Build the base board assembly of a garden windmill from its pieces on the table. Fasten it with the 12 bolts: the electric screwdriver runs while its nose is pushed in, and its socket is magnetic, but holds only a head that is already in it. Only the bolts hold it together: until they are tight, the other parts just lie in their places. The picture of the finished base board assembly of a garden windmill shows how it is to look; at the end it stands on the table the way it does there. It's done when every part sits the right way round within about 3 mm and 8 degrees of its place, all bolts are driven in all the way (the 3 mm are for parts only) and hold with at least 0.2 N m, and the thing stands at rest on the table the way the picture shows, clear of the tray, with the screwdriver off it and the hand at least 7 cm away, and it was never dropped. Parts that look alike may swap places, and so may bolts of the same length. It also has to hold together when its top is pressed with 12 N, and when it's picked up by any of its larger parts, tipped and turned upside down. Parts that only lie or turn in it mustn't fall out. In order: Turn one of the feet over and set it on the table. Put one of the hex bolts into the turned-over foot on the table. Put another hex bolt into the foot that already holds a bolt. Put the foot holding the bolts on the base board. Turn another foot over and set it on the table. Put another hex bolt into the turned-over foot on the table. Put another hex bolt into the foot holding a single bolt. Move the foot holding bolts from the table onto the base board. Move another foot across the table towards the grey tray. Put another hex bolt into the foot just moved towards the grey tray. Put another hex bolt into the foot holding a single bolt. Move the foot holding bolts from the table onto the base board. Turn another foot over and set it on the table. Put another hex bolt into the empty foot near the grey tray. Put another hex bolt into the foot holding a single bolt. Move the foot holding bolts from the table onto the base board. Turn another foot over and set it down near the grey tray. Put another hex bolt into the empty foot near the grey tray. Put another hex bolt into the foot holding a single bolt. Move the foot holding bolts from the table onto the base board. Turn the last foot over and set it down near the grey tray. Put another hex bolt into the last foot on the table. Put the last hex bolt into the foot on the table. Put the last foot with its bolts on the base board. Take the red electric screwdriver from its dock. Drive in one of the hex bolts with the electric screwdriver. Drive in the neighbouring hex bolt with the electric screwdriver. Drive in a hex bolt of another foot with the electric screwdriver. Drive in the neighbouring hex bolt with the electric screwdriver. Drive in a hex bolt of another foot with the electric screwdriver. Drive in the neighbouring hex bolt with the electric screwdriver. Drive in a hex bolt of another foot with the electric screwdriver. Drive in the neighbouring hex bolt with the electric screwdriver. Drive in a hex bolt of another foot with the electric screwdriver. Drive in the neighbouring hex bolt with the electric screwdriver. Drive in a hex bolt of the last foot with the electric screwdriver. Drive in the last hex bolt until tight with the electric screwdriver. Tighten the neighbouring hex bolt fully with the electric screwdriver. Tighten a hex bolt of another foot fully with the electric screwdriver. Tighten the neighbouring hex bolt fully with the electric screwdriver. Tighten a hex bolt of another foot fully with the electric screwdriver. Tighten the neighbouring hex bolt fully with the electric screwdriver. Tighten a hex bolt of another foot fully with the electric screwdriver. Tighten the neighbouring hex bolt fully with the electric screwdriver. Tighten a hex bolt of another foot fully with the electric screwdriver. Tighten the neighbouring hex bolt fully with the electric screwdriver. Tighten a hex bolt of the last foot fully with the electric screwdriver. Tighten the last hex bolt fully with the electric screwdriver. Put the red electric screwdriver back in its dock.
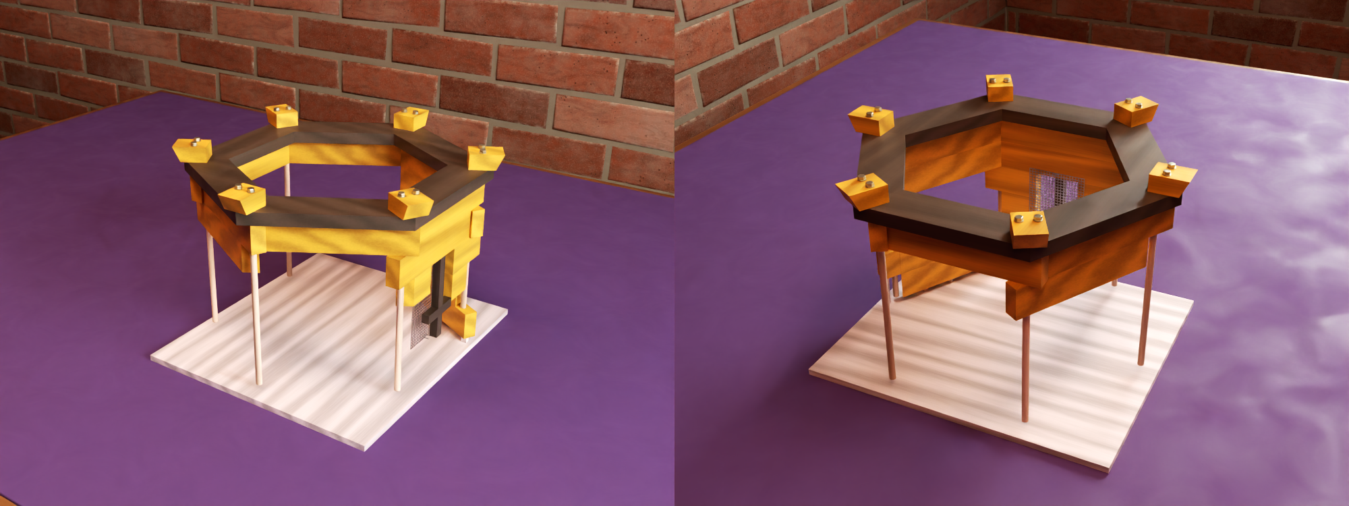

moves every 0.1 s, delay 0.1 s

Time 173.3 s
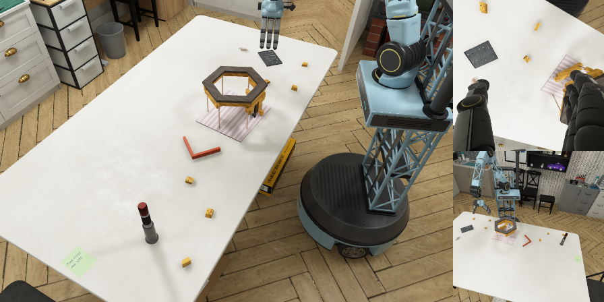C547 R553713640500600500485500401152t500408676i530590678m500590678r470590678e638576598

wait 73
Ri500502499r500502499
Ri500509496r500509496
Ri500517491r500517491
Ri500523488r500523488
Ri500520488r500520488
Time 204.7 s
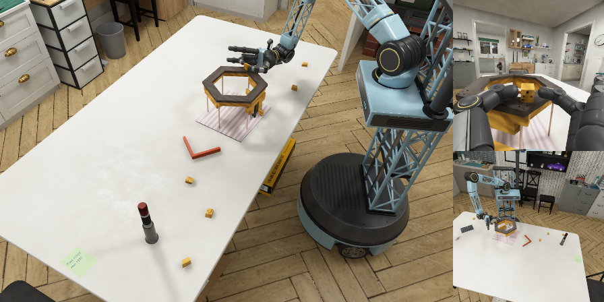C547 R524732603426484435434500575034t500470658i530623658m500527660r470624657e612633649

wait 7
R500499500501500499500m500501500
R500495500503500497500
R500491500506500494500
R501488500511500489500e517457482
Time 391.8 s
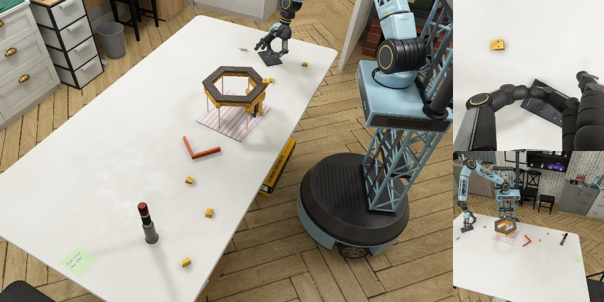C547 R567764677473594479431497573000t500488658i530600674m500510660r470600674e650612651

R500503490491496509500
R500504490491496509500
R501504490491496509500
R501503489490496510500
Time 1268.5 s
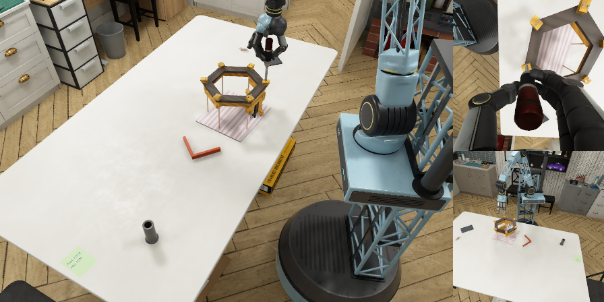C547 R545700576498600501409498542015t500477674i530511675m500515677r470595676e620571509

R500504499
R500504499
hold
hold
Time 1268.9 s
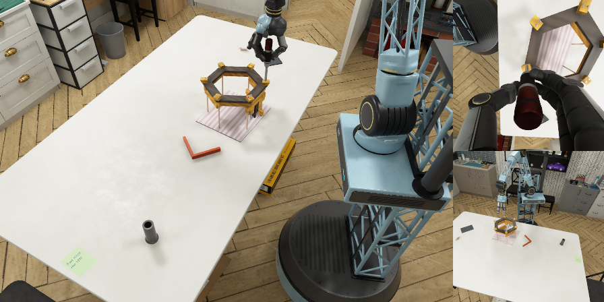C547 R545700576498600501409498542015t500477674i530511675m500515677r470595676e620571510

hold
R500503500
hold
hold
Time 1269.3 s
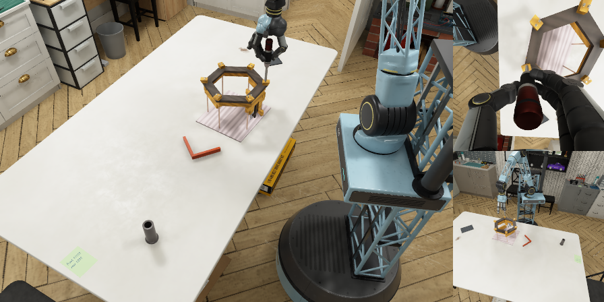C547 R545700576498600501409497542015t500477674i530511675m500515677r470595676e620571510

R501503500
hold
hold
R500503500
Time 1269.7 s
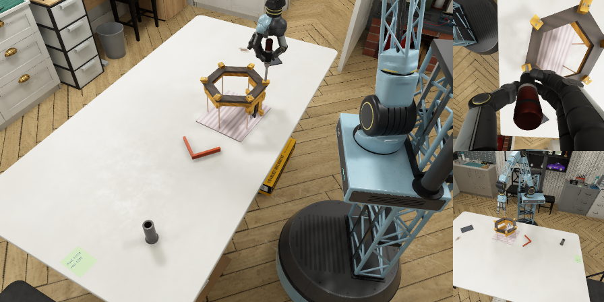C547 R545700576498600501409497542015t500477674i530511675m500515677r470595676e620571510

hold
hold
hold
R500504499
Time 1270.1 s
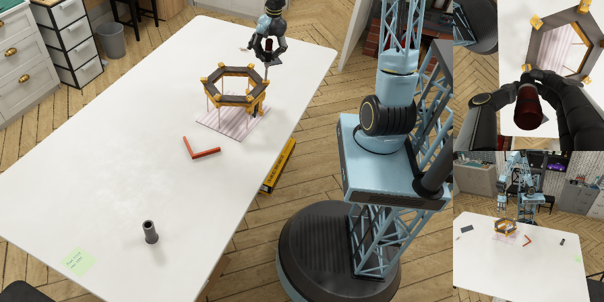C547 R545700576498600501409497542015t500477674i530511675m500515677r470595676e620571510

hold
hold
hold
hold
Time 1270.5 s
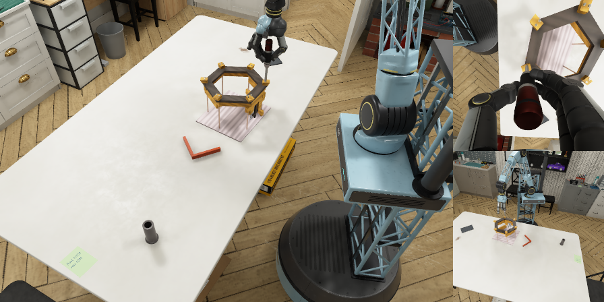C547 R545701576498600501409497542015t500477674i530511675m500515677r470595676e620571510

hold
hold
hold
hold
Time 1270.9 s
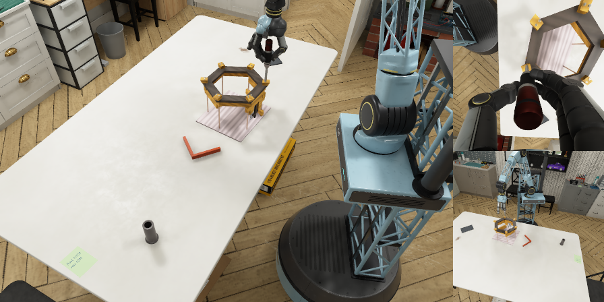C547 R545701576498600501409497542015t500477674i530511675m500515677r470595676e620571510

hold
hold
hold
hold
